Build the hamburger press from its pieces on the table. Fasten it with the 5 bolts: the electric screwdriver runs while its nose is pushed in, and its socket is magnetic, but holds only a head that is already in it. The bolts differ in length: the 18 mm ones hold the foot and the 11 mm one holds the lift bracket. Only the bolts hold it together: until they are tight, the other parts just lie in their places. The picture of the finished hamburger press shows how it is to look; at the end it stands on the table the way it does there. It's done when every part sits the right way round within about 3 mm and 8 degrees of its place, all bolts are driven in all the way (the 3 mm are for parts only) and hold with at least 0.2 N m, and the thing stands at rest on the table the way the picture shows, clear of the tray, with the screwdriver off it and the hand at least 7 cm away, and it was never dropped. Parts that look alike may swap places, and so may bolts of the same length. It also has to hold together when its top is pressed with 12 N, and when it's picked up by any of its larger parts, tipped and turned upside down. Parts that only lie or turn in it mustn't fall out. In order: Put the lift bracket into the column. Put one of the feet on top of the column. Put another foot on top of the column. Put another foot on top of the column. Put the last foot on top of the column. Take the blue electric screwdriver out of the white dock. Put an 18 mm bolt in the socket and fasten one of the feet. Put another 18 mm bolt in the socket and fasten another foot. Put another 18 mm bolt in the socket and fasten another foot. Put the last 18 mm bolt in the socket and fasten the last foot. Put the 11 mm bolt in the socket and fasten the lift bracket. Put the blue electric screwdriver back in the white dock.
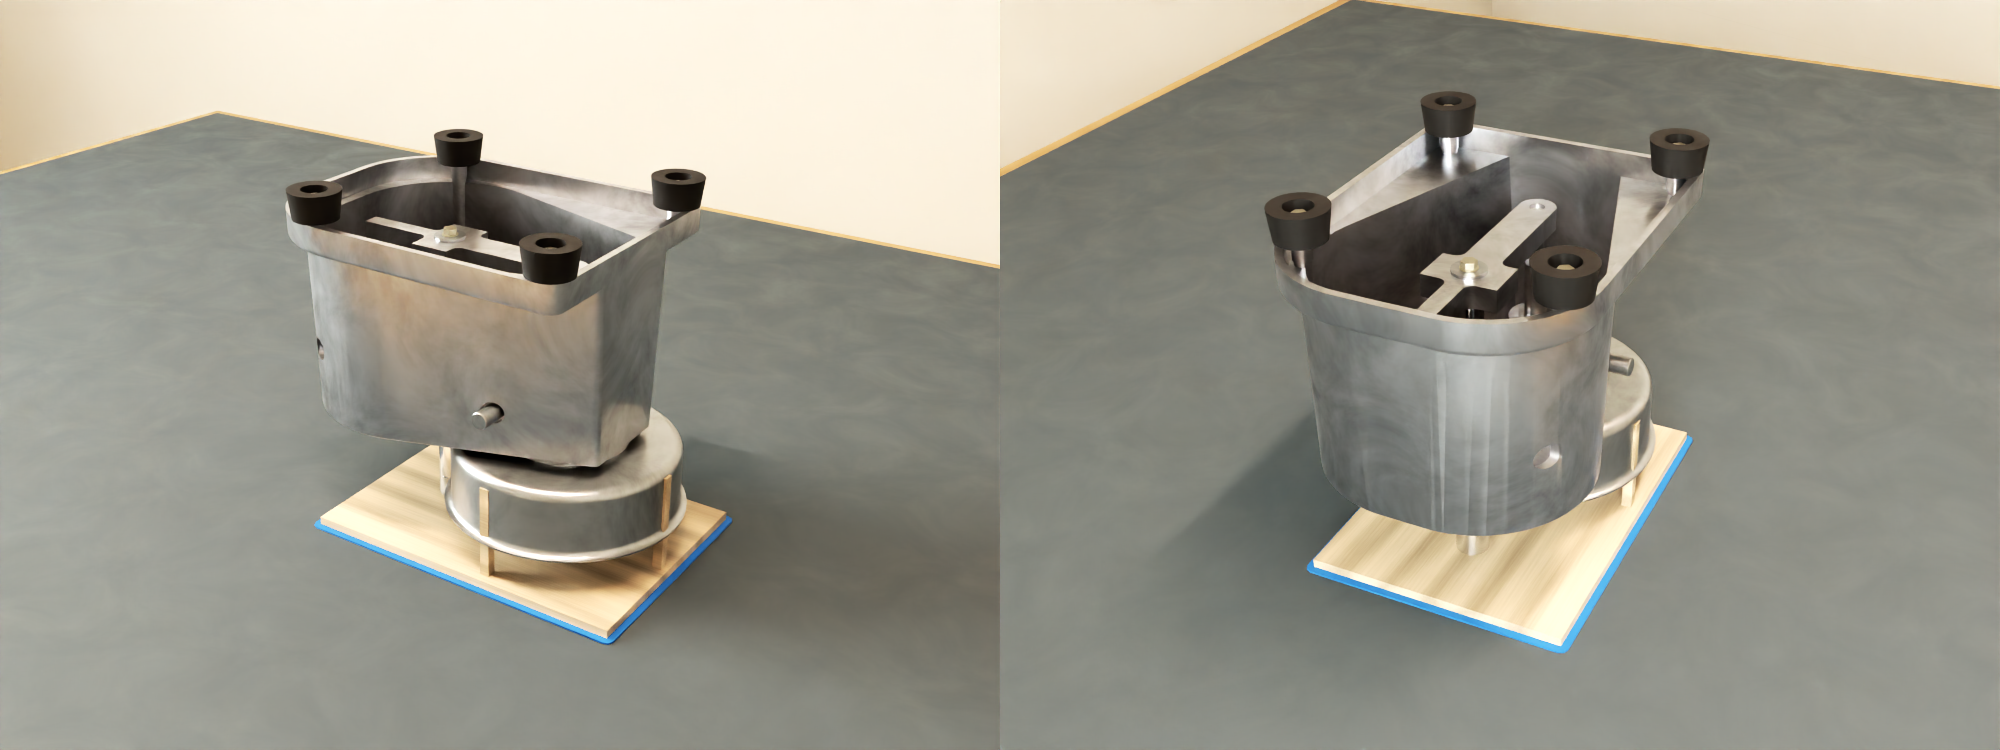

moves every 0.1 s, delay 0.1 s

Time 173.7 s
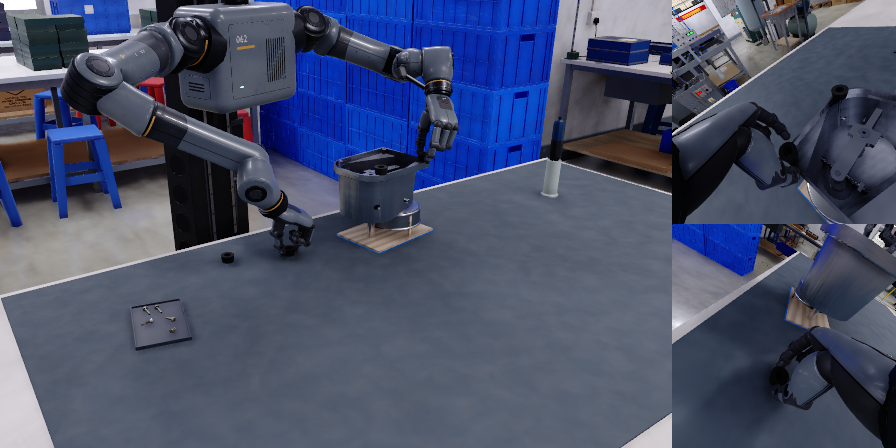C523 R470650570488599512585504553012t516526623i525564625m506544568r487540560e384554541 L549605597475597500470492595027t516483624i526424625m506456574r487460567e542571712

Rt503512497m500500497r500501498
Rm500500497
Rm500501498r500501499
Rr500501499
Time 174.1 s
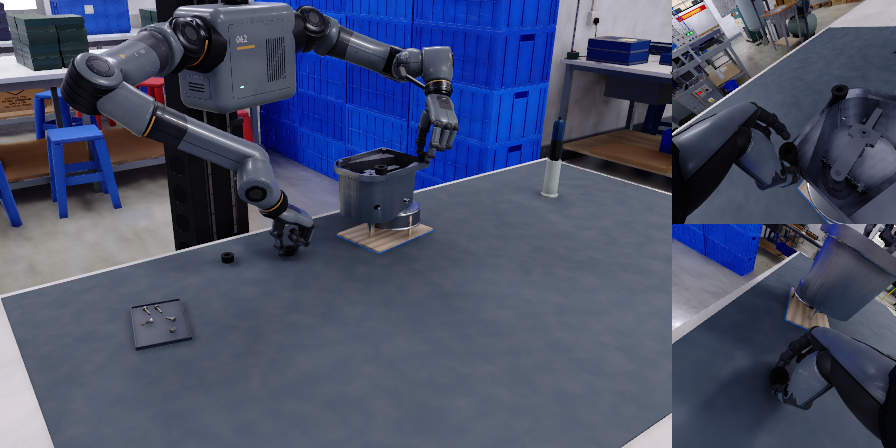C523 R470650570488598512585504553012t516526623i525564625m506545564r487542557e384554541 L549605597475597500470492595027t516483624i526424625m506456574r487460567e542571712

Rr500501499
Rr500501499
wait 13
Rt504512497
hold
Rt503512497
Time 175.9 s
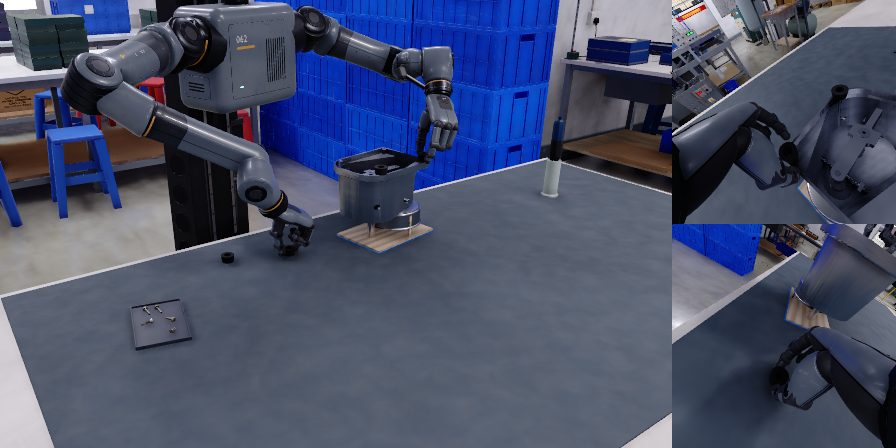C523 R470650570488599512585504553012t517526623i525564625m506545564r486543557e384554541 L549605597475597500470492595027t516483624i526424625m506456574r487460567e542571712

hold
hold
hold
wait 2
R500497500 L500497500
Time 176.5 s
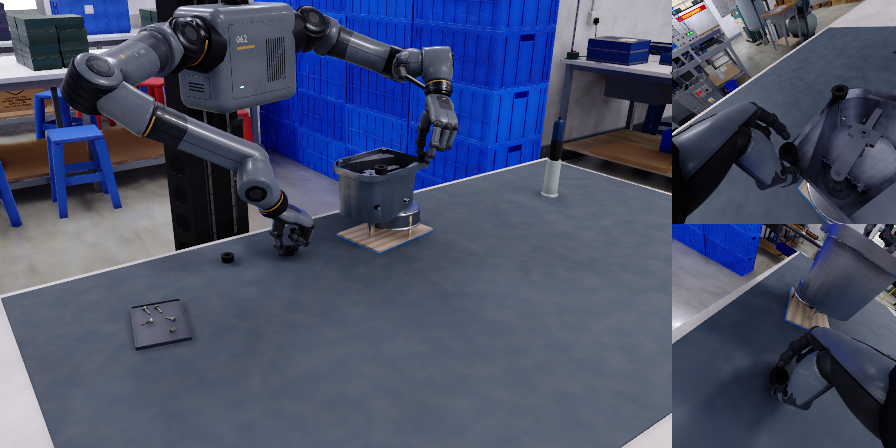C523 R470650570488599512585504553012t517526623i525564625m506545564r486543557e384554541 L549605597475597500470492595027t516483624i526424625m506456574r487460567e542571712

R500488500 L500486500
R500476500500499500500 L502475501498499501500
R502464501500496500500 L507471505494495503500
R505457504500493501500 L512472509491491506500
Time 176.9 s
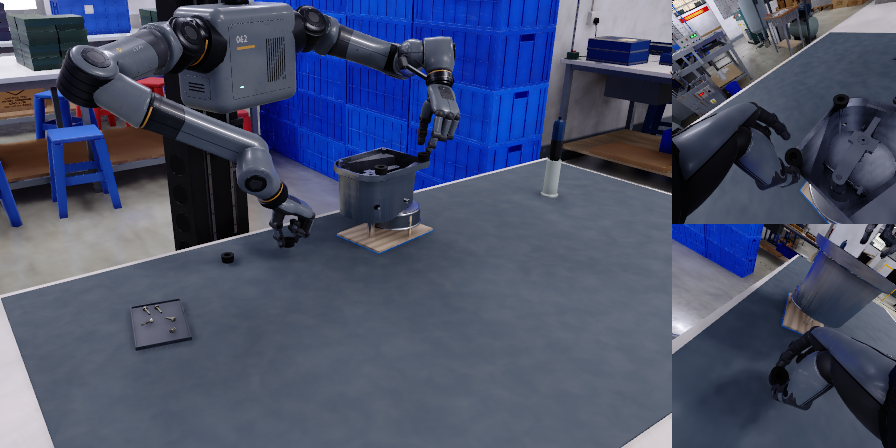C523 R471640570488599512583504555012t517526623i525564625m506545564r486543557e382548541 L550596597474596495467496594027t517483624i526424625m506456574r487460567e542568714

R509454508500492501500 L516478512489489507500
R513454510500491501500 L519485514488488508500
R516455513500491501500 L521488515487488508500
R519456515500492500500 L524489517487488507500
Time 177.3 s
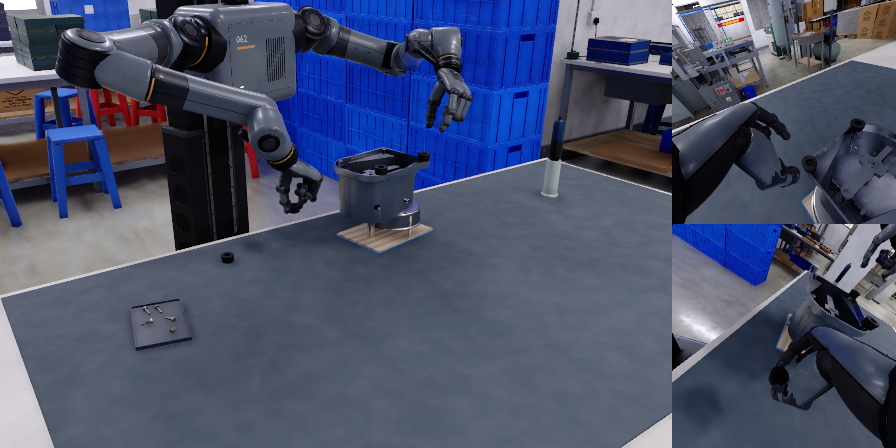C523 R476620574485598509575505566012t517526623i525564625m506545564r486543556e384542540 L558587602466590473450507586027t517483624i526424625m506456574r487460567e538569724

R521459518500492500500 L526492519488488508500
R523461520501492501500e526500493 L528494521488489508500
R525464522501492501500 L531496522487489507500
R528468524501491500500 L533497522487488507500
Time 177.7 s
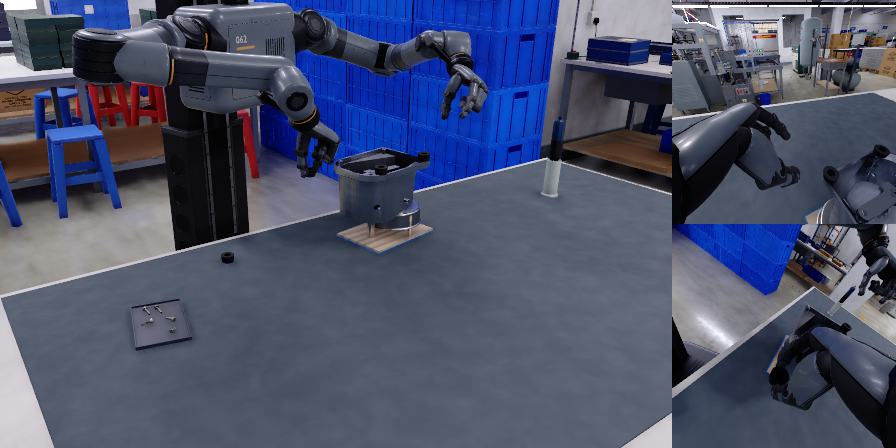C523 R486603583484598508567505574012t517526623i525564625m506545564r486543556e394542537 L571583611463578450435516574027t517483624i526424625m506456574r487460567e532571734

R529473528501490499500 L535498523488488508500
R529481528501490499500 L536499524488488508500
R526497525501490500500 L538500524488488507500
R519511519500491499500e533511502 L539501525488488507500
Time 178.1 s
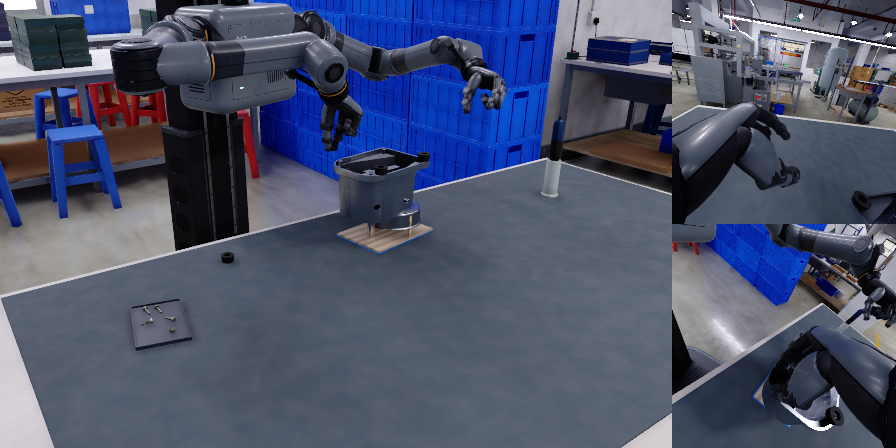C523 R498595595483598506554504584012t517526623i525564625m506545564r486543556e413547535 L588581621466562430420520557027t517483624i526424625m506456574r487460567e527576738

R510516509500495499500 L538501525487488507500e492514500
R502514501 L538501525487488507500
R498508500 L538501526488488507500
Rt502512497 L539502526488489508500
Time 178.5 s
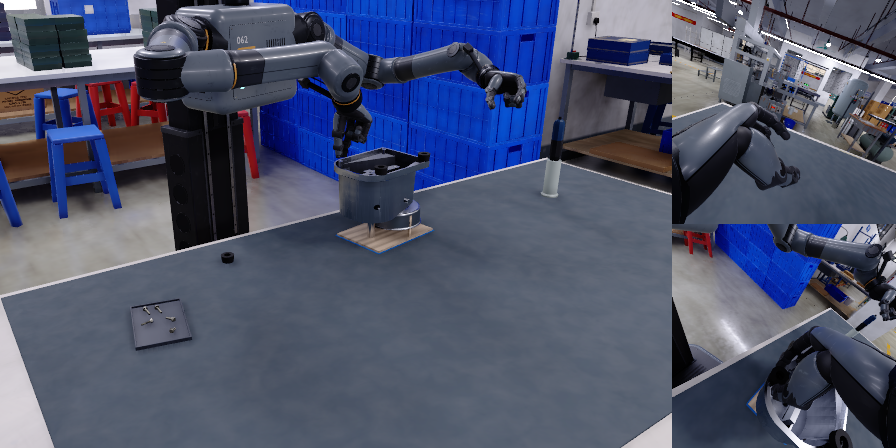C523 R501601597483598505550504586012t517526623i525564625m506545564r486543556e418549536 L606581632474544414409519537027t517483624i526424625m506456574r487460567e524582737

L541501525488488507500
L541502525488488507500
L540502524488488507500
L538501523488488508500
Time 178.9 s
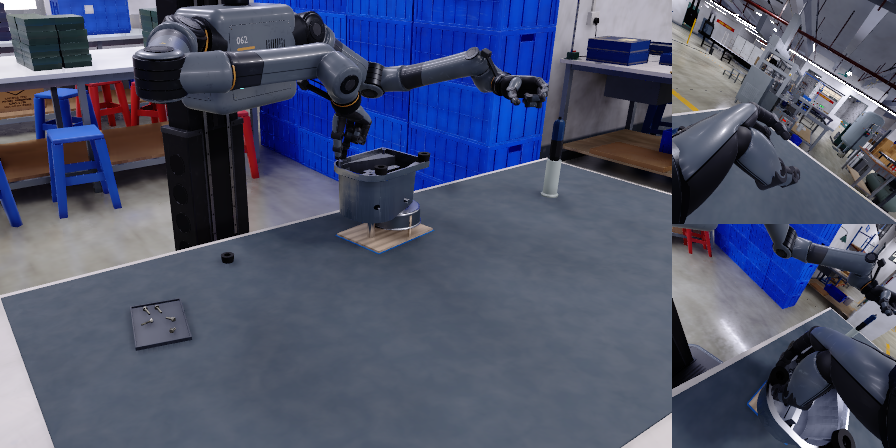C523 R501601597483598505550504586012t516526623i525564625m506545564r486543556e417549536 L626581644486524404403514518027t517483624i526424625m506456574r487460567e525587731

L537500524487488508500
L538499524488488507500
L538498523490489506500e513495485
L536497522492491505500
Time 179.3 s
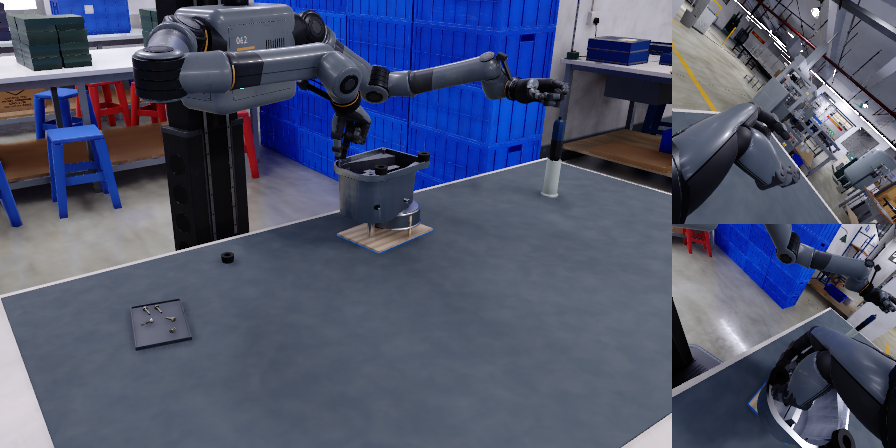C523 R501601597484598505551504586012t516526623i525564625m506545564r486543556e417549536 L643580655501506400400504499027t517483624i526424625m506456574r487460567e529587724

L527497517495495503500
L516497511
L507498505500499500500
hold
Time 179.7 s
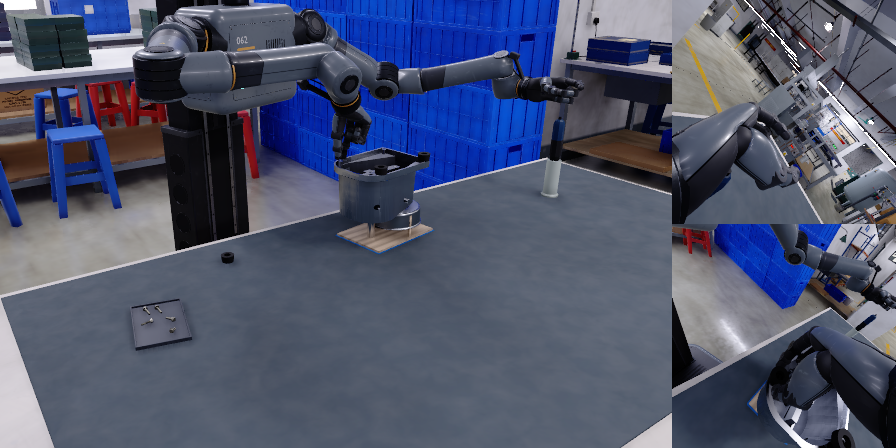C523 R501601597483598505551504586012t516526623i525564625m506545564r486543556e417549536 L652579660505501400400501495027t517483624i526424625m506456574r487460567e533584719

R500500500
hold
hold
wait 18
R500503500499500501500
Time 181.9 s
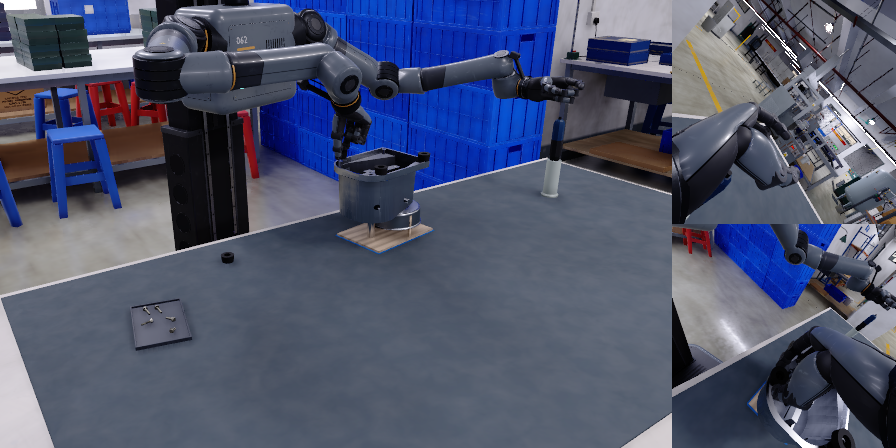C523 R501601597483598505551504586012t516526623i525564625m506545564r486543556e418549536 L652579660506501400400501494027t517483624i526424625m506456574r487460567e533584719

R500506500499500503500
R500505500
R500503500
hold
